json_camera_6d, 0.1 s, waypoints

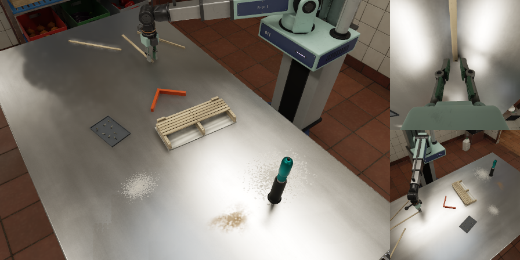R -215 -363 1597, -1 66 75, 79 -46 41, 23. Base. Camera 987, 0 -66 -75
{"arm": {"position": [-0.215, -0.363, 1.597], "rotation": [-0.613, -0.596, 0.519, 0.790, -0.458, 0.407], "gripper": 0.023}, "base": [0.000, 0.000, 0.000]}

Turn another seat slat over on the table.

{"arm": {"position": [-0.214, -0.358, 1.602], "rotation": [-0.621, -0.592, 0.514, 0.784, -0.464, 0.413], "gripper": 0.023}, "base": [0.000, 0.001, 0.000]}
